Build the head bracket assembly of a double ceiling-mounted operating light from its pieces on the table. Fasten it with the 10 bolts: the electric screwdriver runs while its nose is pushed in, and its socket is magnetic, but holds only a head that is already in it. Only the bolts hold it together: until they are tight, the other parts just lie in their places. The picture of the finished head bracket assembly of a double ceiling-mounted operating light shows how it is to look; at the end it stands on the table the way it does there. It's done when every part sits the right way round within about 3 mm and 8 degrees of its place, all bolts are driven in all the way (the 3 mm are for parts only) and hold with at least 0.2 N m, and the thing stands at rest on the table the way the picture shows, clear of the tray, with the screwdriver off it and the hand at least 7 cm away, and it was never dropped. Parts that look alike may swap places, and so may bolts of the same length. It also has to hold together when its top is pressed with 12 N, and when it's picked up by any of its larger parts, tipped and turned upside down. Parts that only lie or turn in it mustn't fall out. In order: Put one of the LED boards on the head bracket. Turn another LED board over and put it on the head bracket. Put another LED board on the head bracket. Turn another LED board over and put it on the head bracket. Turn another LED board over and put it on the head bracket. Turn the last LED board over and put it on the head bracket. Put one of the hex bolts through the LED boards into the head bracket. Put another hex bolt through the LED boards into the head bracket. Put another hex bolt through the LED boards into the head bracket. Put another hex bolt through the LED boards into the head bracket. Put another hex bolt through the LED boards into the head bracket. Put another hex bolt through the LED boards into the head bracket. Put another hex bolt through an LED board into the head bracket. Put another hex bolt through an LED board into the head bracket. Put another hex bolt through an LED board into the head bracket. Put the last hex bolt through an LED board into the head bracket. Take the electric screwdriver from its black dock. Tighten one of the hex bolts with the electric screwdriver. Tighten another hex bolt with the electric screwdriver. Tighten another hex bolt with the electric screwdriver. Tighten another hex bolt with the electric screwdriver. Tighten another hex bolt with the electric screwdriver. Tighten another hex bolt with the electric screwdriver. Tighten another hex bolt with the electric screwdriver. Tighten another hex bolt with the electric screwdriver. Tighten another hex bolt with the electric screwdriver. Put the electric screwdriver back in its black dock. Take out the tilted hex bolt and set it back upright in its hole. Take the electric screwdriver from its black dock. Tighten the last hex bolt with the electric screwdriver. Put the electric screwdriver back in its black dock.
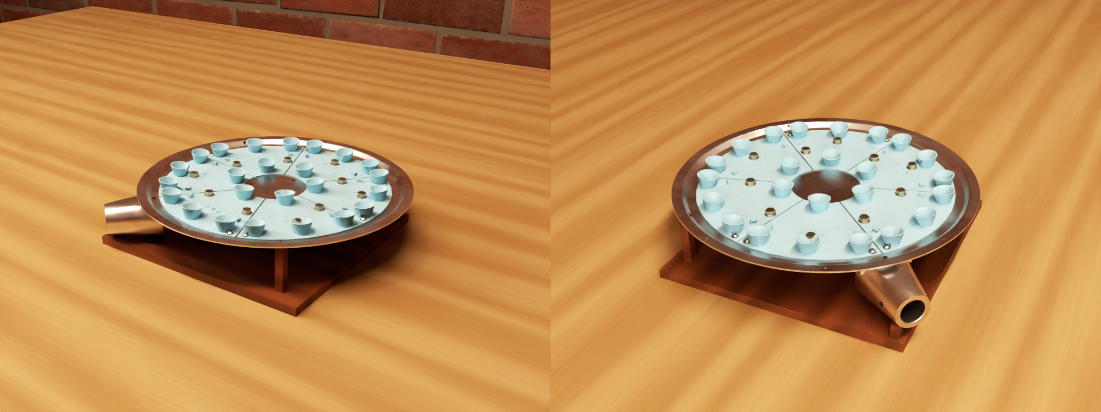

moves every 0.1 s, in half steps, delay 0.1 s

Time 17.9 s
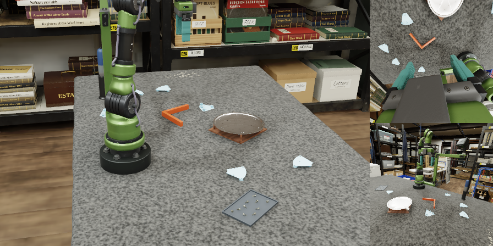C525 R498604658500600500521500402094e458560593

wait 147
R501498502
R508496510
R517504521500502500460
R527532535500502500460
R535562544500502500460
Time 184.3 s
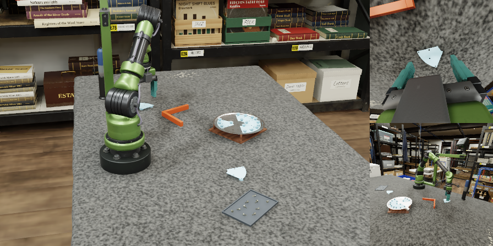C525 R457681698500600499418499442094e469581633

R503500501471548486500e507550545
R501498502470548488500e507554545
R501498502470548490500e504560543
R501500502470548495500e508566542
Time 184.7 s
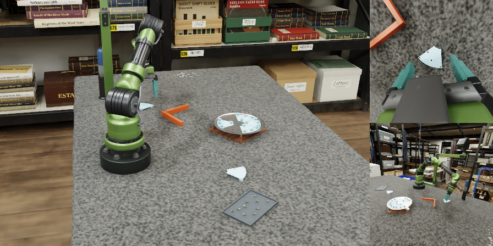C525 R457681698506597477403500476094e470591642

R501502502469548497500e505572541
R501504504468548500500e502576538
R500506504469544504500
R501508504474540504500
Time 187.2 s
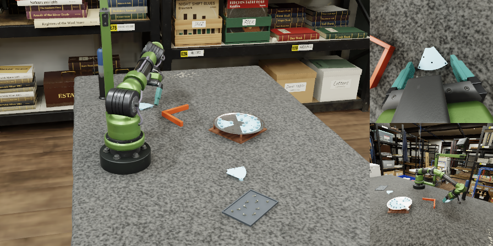C525 R458688699482582446405499531094e470620656

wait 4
Re484496502
Re484496502
Re484496502
Re484496502
Re484496502
Re484496502
Re484496502
R500500500500500500485e484496502
Re484496502
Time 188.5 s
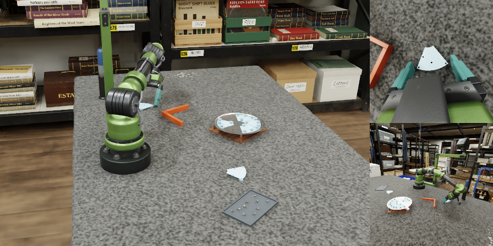C525 R458689699482582446405499531094e470620656

Re484496502
Re484496502
Re484496502
Re484496502
Re484496502
Re484496502
Re484496502
Re484496502
Re484496502
Re484496502
Re484496502
Re484496502
Re484496502
Re484496502
Re484496502
Re484496502
Re484496502
Re484496502
Re484496502
Re484496502
Re484496502
R500496500e486494501
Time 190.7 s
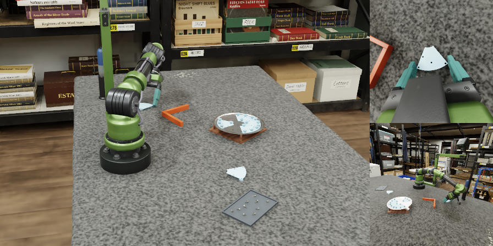C525 R458689699482582446405499531081e470620656

R500486500
R506468498504500499500e511474489
R520452490511498496500
R536444483523494493500
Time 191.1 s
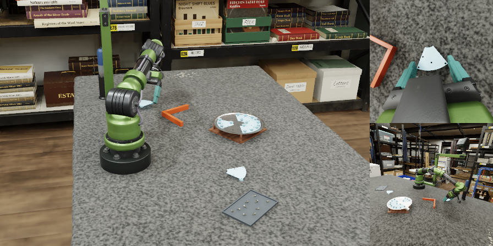C525 R459684699483583448405500531081e470617655

R555446476533492491500
R568454466541490488500
R578464458541488490500
R581470450539486491500
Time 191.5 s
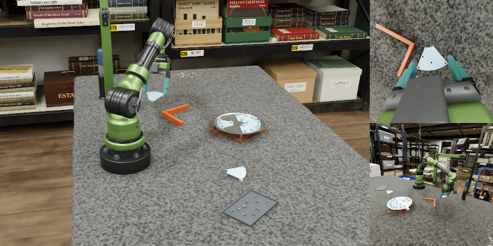C525 R471673693492595470403500524081e480594640

R580476442534486493500
R576480436528486493500
R575482434522486496500
R574484432518486497500
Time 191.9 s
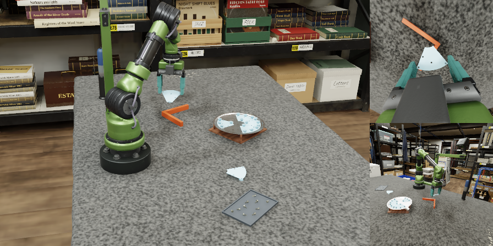C525 R489668680499600494401500514081e485576617

R571488429514486499500
R567492424511484500500
R563492419506484500500
R559492414506486500500
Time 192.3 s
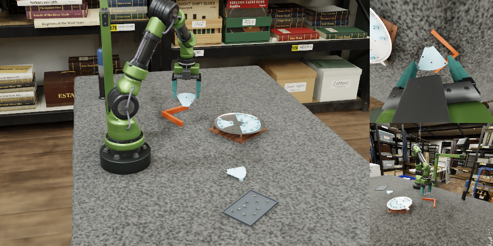C525 R504666664500600505400500503081e483569600

R554492414508486499500
R548492414511484500500e477484442
R543494414513482501500
R540498411519484503500
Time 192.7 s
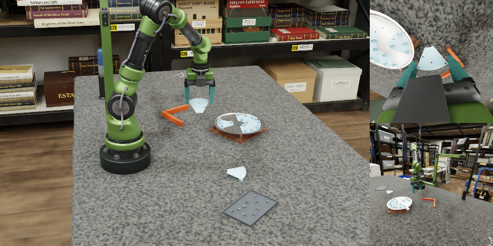C525 R515664645499599512400500491081e478564587

R536498411527486504500
R532500412533486506500
R525502417537484507500
R516504427542486509500e518518426
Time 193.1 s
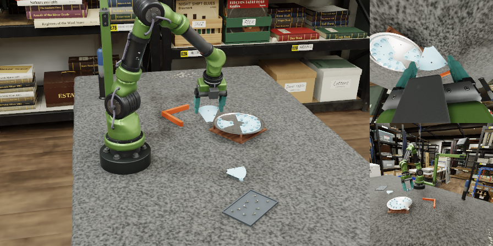C525 R522664626493594533402499481081e474563575

R512508437545488510500e529526426
R509510447545490510500e536534428
R507510452543490511500e541542430
R504512455544490513500e544550433
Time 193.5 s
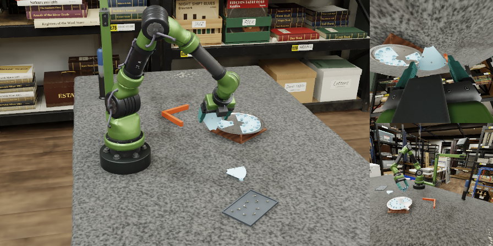C525 R525665613482577562404500473081e479568559

R503514460544492513500e548556438
R502518462542492513500e551564443
R501522465543492515500e553570449
R499526470541492516500e554576457
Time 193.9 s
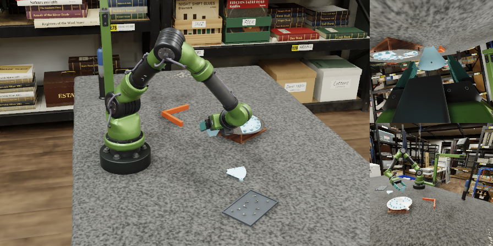C525 R525669604471551581406500467081e489581545

R498536473537494513500e554578468
R498542479530496510500e548572481
R497538488516498507500e538548498
R499532496505498502500e527524509
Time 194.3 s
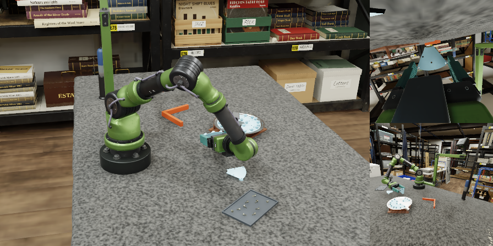C525 R525676599464525590407501463081e500597538

R500524500
R500518500497500499500
R500512496488502496500
R503506490480500493500
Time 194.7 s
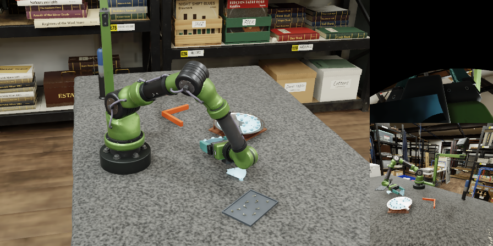C525 R525681599464526590407500463081e504601539

R504506488471500488500
R504508488464500486500
R506508489462500485500
R504508490464500486500
